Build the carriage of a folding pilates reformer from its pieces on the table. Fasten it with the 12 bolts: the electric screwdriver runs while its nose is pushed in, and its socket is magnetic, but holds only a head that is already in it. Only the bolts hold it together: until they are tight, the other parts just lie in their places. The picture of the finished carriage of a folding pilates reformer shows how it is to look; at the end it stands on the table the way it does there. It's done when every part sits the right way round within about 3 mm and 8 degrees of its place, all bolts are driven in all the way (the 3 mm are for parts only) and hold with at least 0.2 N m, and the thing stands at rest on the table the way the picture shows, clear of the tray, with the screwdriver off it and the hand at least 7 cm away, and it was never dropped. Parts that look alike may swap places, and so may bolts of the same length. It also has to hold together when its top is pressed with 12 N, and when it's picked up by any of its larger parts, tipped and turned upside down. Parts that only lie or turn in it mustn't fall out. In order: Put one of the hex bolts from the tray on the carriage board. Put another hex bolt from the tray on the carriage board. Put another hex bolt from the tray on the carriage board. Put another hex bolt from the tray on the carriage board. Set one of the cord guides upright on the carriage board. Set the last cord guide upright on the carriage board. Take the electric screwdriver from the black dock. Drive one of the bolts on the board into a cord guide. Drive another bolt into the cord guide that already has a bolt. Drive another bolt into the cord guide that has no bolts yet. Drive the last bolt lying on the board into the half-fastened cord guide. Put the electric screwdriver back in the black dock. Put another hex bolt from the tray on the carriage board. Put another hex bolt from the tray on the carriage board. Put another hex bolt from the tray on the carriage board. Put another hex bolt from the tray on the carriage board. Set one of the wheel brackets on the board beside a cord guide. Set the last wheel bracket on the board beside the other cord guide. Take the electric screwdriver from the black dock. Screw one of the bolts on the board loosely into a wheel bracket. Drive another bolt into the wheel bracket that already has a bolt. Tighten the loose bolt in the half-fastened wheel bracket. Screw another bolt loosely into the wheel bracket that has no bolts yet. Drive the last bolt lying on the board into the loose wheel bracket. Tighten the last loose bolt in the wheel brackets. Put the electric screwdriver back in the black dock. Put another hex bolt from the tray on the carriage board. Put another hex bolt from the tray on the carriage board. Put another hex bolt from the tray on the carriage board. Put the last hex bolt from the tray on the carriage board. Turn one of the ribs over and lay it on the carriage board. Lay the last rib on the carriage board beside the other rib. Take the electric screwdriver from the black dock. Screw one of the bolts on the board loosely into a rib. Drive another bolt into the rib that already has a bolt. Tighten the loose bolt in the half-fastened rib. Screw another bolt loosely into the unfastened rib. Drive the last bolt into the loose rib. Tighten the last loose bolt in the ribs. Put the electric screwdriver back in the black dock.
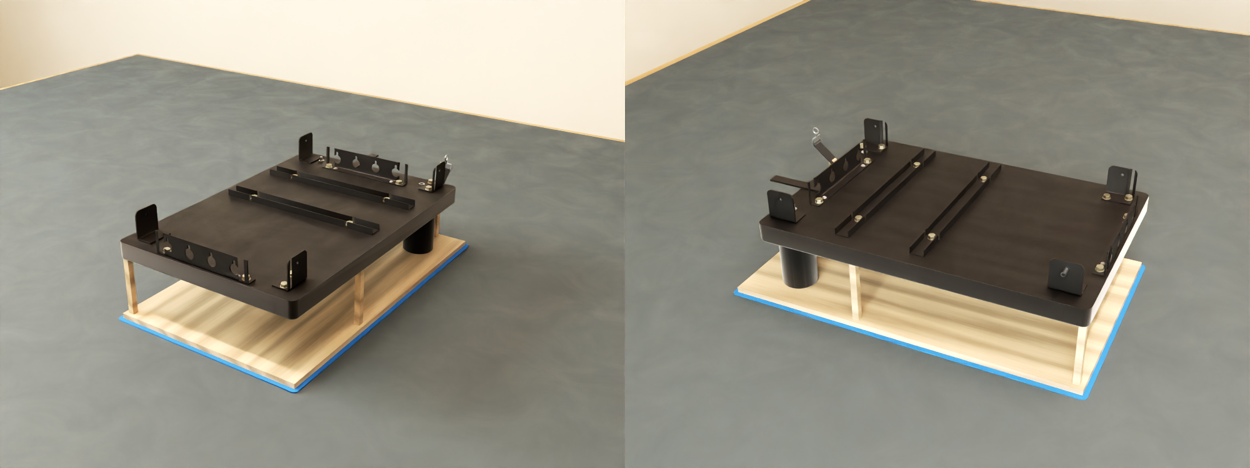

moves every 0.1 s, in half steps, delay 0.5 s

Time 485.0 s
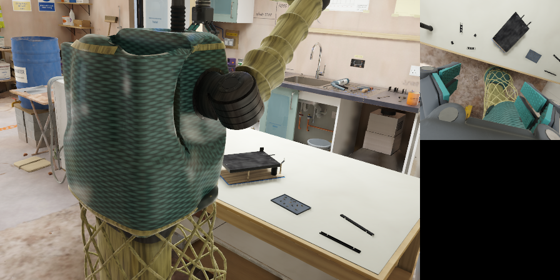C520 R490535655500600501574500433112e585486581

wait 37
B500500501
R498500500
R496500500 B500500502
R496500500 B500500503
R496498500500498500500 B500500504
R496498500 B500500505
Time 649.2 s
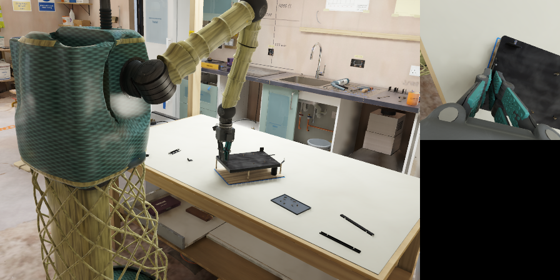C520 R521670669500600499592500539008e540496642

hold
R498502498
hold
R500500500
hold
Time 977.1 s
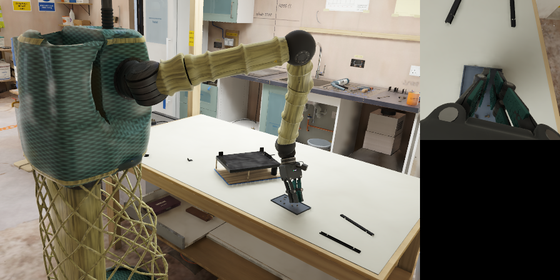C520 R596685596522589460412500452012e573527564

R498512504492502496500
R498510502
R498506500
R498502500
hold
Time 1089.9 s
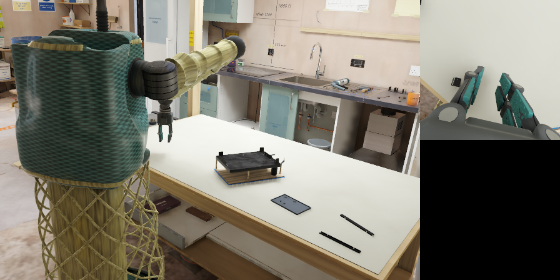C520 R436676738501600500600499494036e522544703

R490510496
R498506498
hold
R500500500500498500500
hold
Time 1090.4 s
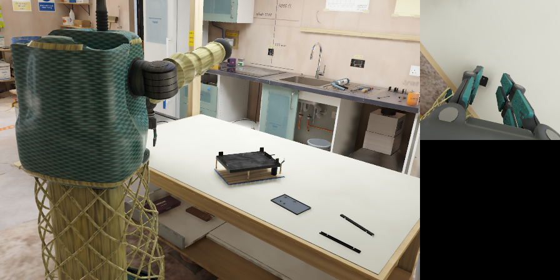C520 R418681732500600500600500506039e509549710

hold
hold
hold
hold
hold
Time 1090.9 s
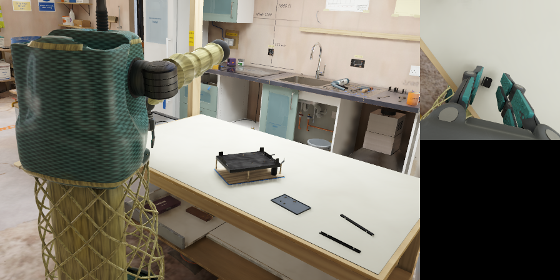C520 R417682732500600500600500507039e509549711

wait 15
R500500500500502500500
R500506498500504500500
R500512498500506500500
R500518498500510500500
R498524500500514500500
R498530500500512500500
R500528498500510500500
R500522498
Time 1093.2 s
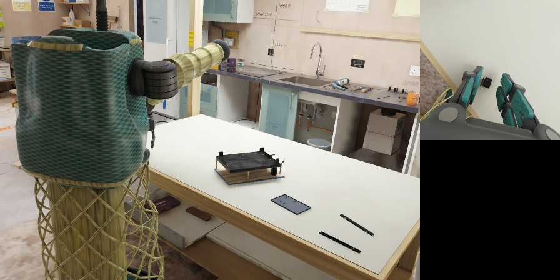C520 R417683732500600500600500505039e509550711

R500516500
R500510500
R498506500
hold
R500500500
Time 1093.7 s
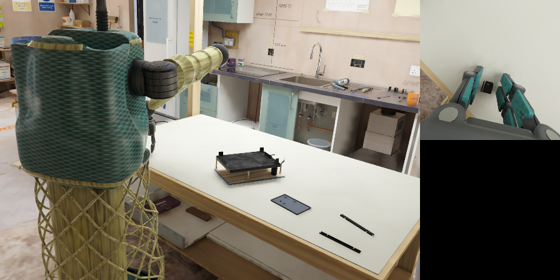C520 R417690732500600500600500495039e508556712

hold
hold
hold
hold
R500500500500502500484
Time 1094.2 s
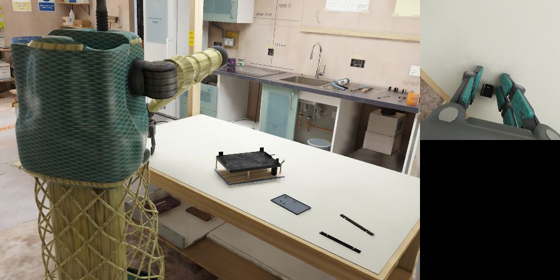C520 R417692732500600500600500495039e507557712

hold
hold
hold
hold
hold
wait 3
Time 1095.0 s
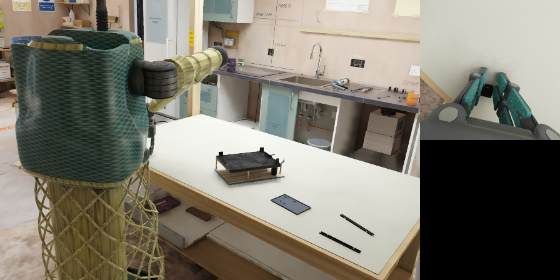C520 R417692732500600500600500494024e507557712

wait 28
R498496498
R498492500
R498484500
R500478502502500500500
R500474504e508486494
R498474506506500500500
R496476512516500500500
R492480522526500498500
R486492530536500498500e482494508
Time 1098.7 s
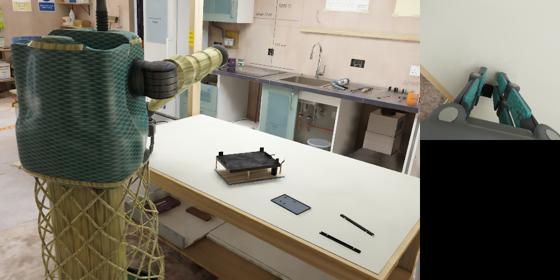C520 R417689732500600501600500494024e508554712

R480496538544500497500
R481498540550500497500e478526512
R479500540552500497500
R479498542552500497500e478550512
R479496542554500497500
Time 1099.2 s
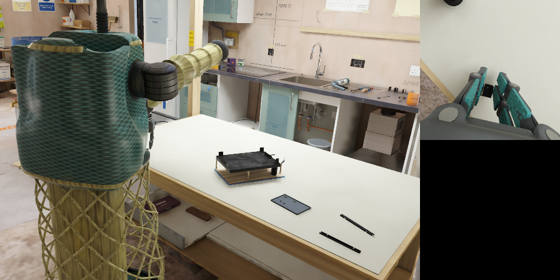C520 R415683737501598520600500494024e507550712

R481496540554500497500
R481496542554500497500e462558514
R480500538552500497500
R482504532546500497500
R486506526538500498500
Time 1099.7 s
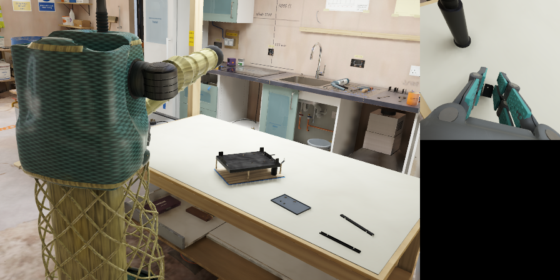C520 R410683748504578562600500494024e500560715

R490514514526500498500e472546504
R496514508516500498500
R500512504
R500508500
hold
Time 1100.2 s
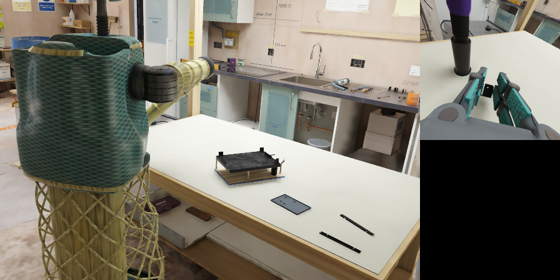C520 R405683758505545589600500494024e489574719

hold
R500500500
hold
hold
hold
hold
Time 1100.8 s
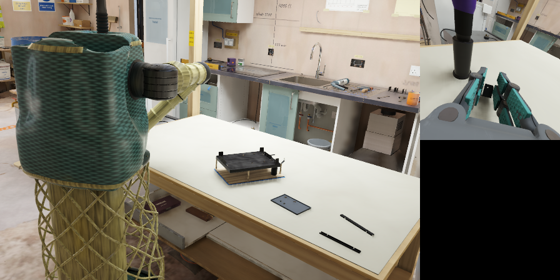C520 R405685759505539592600500495024e487578719

hold
R500502500
R500506500
R500508500
R500508498
R498504496
R498504494
R500504492
R500504492
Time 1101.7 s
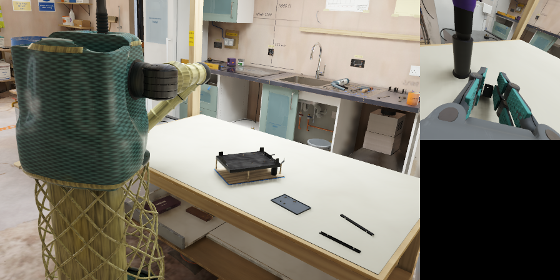C520 R405686759505539592600500495024e487579719

R500504492
R500506492
R500506492
R500506492
R500508492
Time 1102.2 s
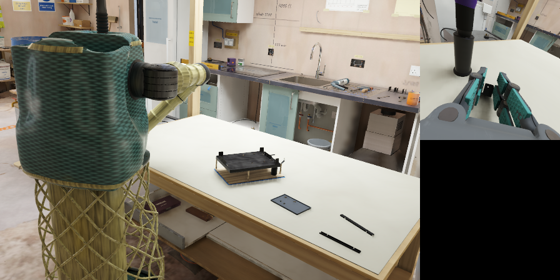C520 R405687758505538592600500495024e486580719

R498508494
R498508500
R498508502
hold
R500506502
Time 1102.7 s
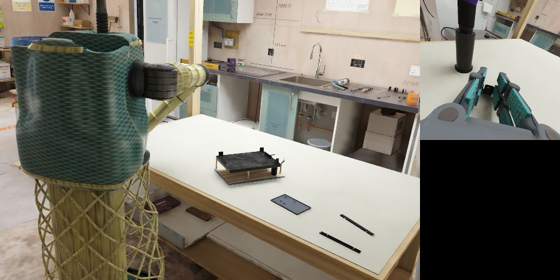C520 R404688756505539592600500495024e486581719

hold
hold
hold
hold
hold
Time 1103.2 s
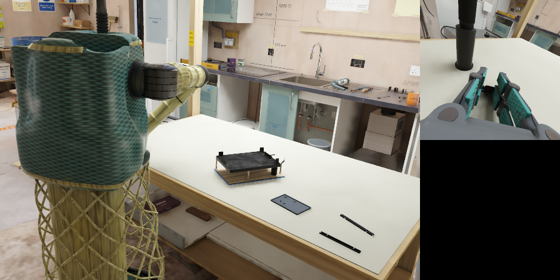C520 R404690756505539592600500494024e485582719

hold
hold
R498500500502500502507
hold
hold
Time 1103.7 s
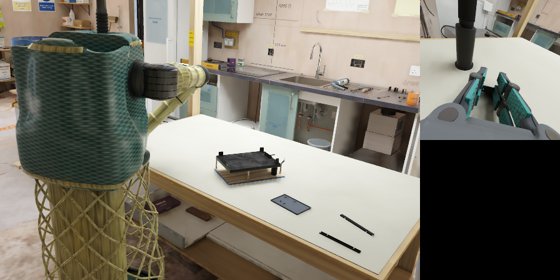C520 R404690756505539592600500495024e485582719

R500500500
hold
hold
hold
hold
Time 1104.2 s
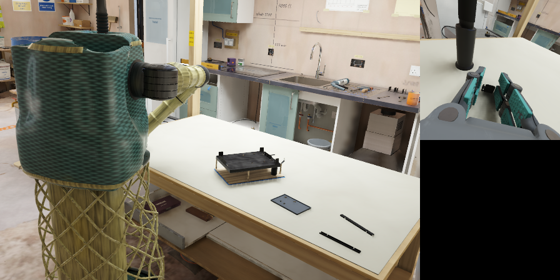C520 R404690756504539592600500495031e486582719

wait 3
R500498500502500500504
R498494500
R498486500
R498476502
R500468502500502500503
R500466500e510478500
R500470500
R500478500
R500488500
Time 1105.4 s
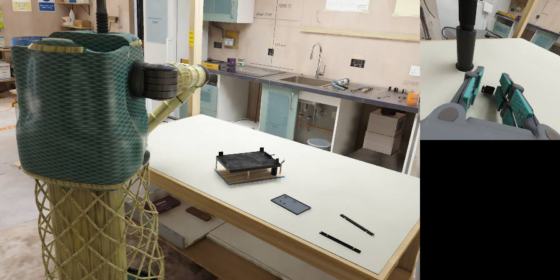C520 R404688756505539592600500495035e486580719

R500494500
R500498500500500500504
hold
R500500500500500500497
hold
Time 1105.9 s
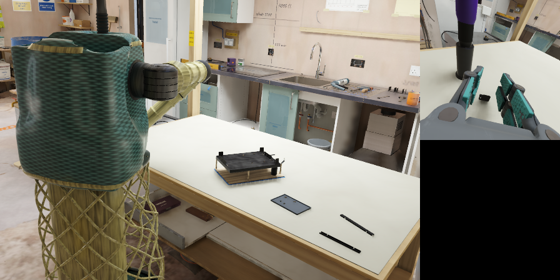C520 R404680756505539592600501494038e488575719

hold
hold
hold
R498500500
hold
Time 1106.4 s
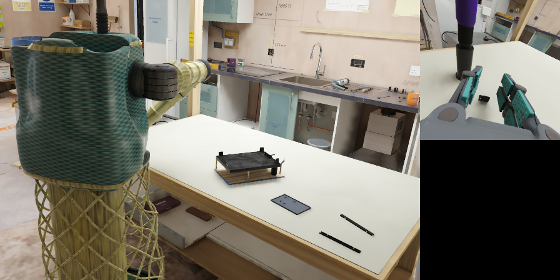C520 R404680756505539592600501494039e488575719

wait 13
R502500500496502500500
R504500500490508502503
R504498500482516504503
R506500498474524506495
R508500500466530508500e522504494
R508498500462534510500
R508496500462536510500
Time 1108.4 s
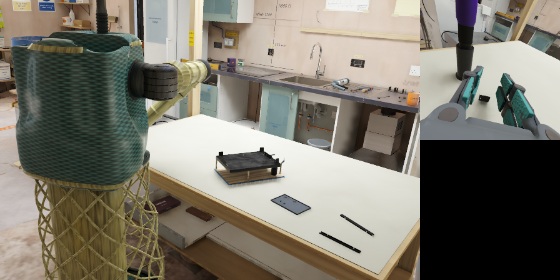C520 R405680756507541591600501493039e488575719

R506496500464536512497
R506498498468538516500e524522490
R508498500470542518500
R508498500472542518500
R508498502476542518497
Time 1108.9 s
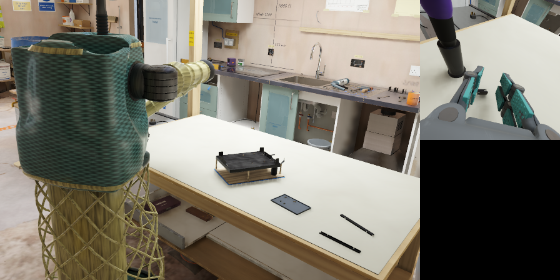C520 R407680756524566571594503466037e493575718

R508496502480544520500e524534488
R508496502482546520500
R510496500484546520500
R506494502488546522500
R506498500490546522500e536536478
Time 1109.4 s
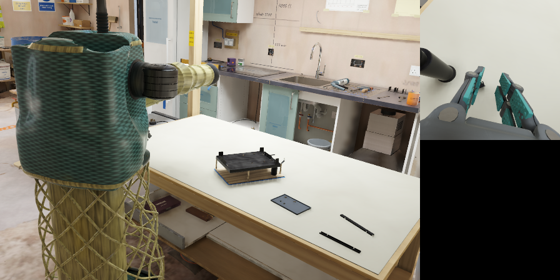C520 R409679756532587538574502432031e499581715

R508498502492546524503
R510500502494544526500
R508500502496542526500
R504504500496534522500
R502508500498526516503
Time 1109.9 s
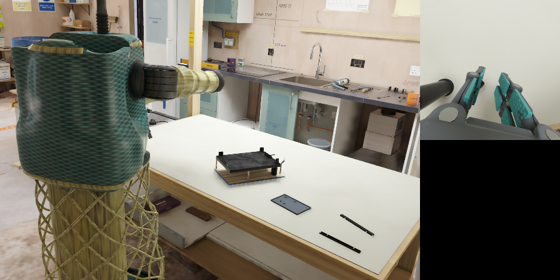C520 R411678756524596511537502407031e507590710

R502510500498516510495
R502510502e508516490
R500508500500502502500
hold
hold
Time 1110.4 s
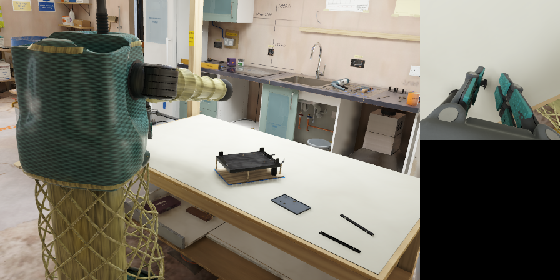C520 R413679757504600501499501400034e517598703

hold
hold
hold
hold
hold
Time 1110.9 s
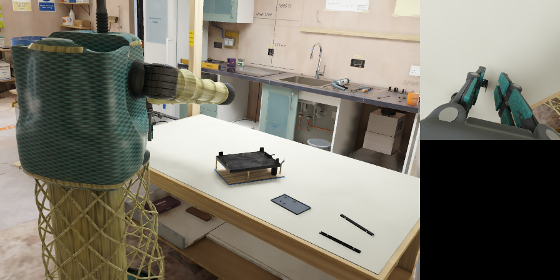C520 R413680757500600500494500400030e518600702

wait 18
R500500500500500500497
R496502500
R492508500500498500495
R490516500
R488524498500498498494
R488528498500496500500
R488530500
R494526500
R498520500502500500496
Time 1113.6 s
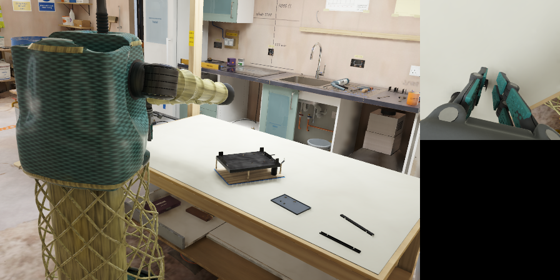C520 R412682757500600500495500400022e517601702

R500512500
R500508498
hold
hold
hold
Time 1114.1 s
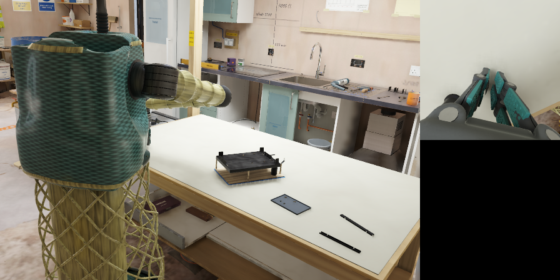C520 R410689757500600500497500400011e514604703

R500500500500500500503
hold
R500500500500500500495
hold
hold
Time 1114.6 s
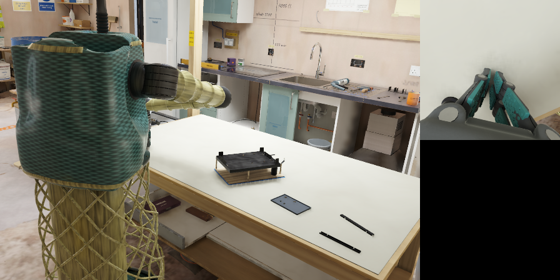C520 R410691757500600501497501400011e514605703

hold
hold
hold
hold
hold
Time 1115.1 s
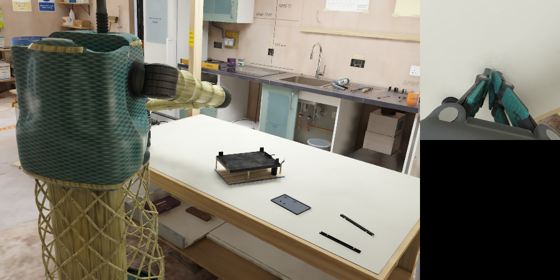C520 R410691757500600501497501400008e514605703

hold
hold
hold
R498500500500500500492
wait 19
R500498500
R500492500e500502500
R500484500
R500480498
R500478500
R500480500
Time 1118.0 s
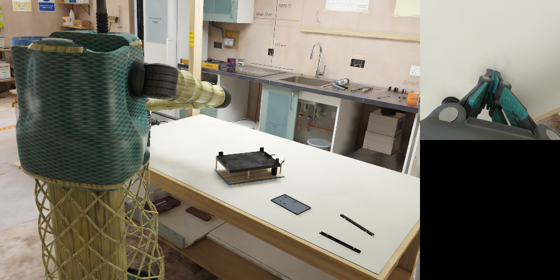C520 R410691757500600501497501400000e514605703

R500484500
hold
hold
hold
hold
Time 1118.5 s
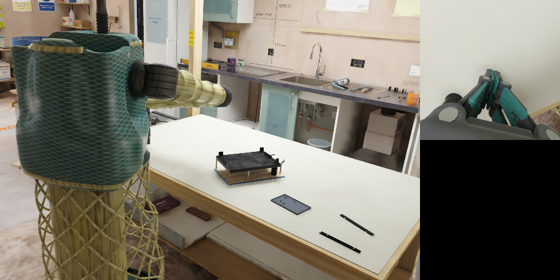C520 R410686757500600501497501400000e515603703

R500498500
hold
hold
R498500500e494476510
Re490444520
Re488430524
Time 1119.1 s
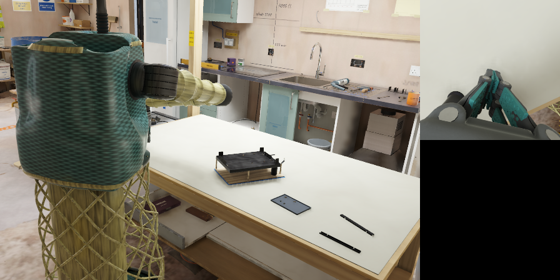C520 R410685757500600501497501400000e515602703

Re486428522
Re482426522
Re478426522
Re474430520
Re470428518
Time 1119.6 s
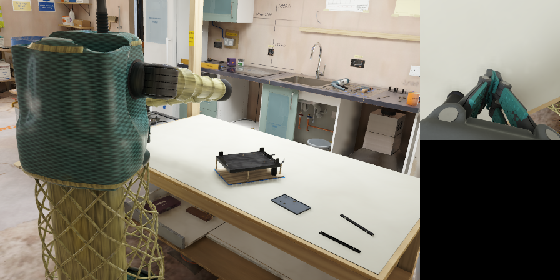C520 R409685757500600501497501400000e513592707

Re466430516
R500500498e464432516
Re460432515
Re456436513
Re452434511
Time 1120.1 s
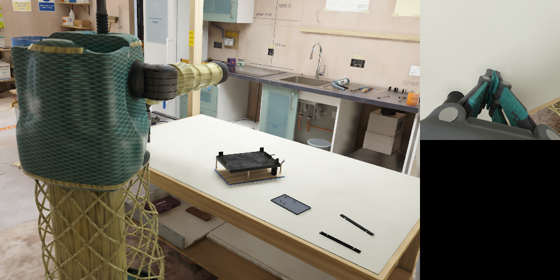C520 R410685757500600501497501400000e507572712

Re450440507
Re448438507
Re454452505
hold
hold
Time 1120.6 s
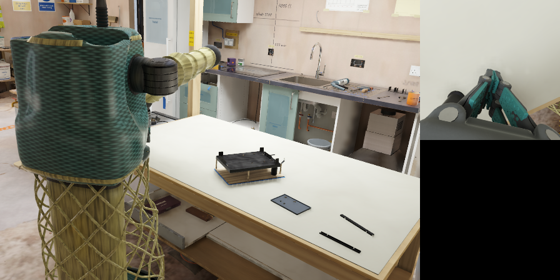C520 R410686756500600501497501400000e496554716

hold
hold
hold
hold
hold
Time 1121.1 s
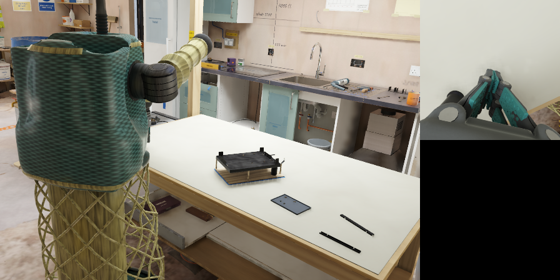C520 R410685757500600501497501400000e488544717

hold
R502498498
R510498492500498500500
R522496484
R540494471500496500500
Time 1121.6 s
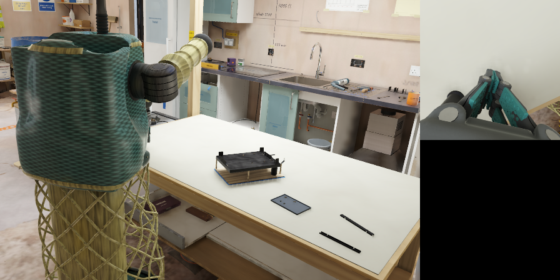C520 R410685757500600501497501400000e488544717

R555490459498494500500
R567486447498494500500e552464475
R575484441500494498500
R577482437500494498500
R577482437498492500500
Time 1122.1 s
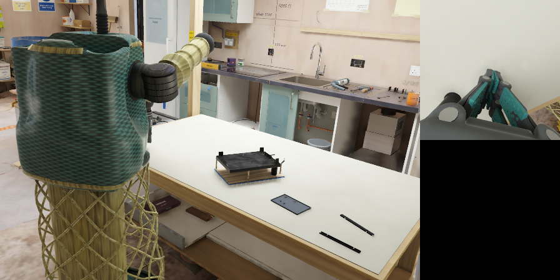C520 R415684753500600501499501400000e492541715

R577482439498492500500
R577482439498494500500
R575482439498494498500
R577482439498492498500
R579482439500492498500
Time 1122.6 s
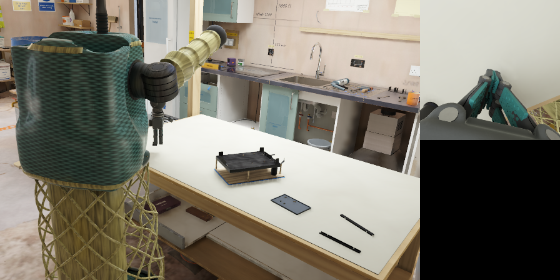C520 R435679736500600501505501400000e508531706

R579484439500494500500
R577488437498494500500
R575490437498492498500
R575486439498492498500
R575484441498492498500
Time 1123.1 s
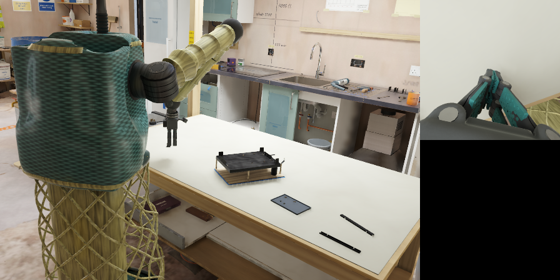C520 R456675719500600501512501401000e526522692

R575484441500494500500
R575486439500494500500
R577484437498492498500e553480415
R579482439498492498500
R579480441498494498500
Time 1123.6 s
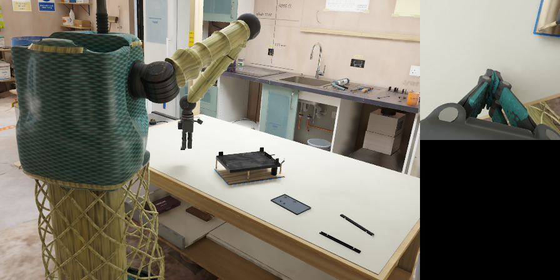C520 R477671702500600500519500402000e543516674

R579480439498494498500
R579480441500492498500
R577482441500492498500
R577482441498494496500
R575484441498494496500e501462426
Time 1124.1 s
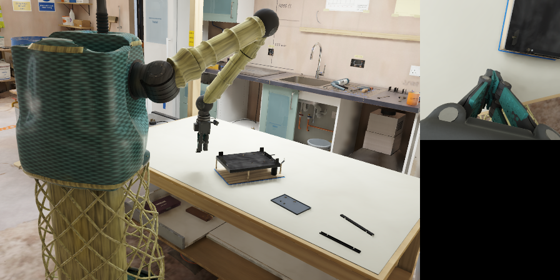C520 R499666685499600500526501403000e558510648

R575484439498494498500
R575486441498494498500
R569496449498494498500e488468462
R554508461498494498500
R536520476
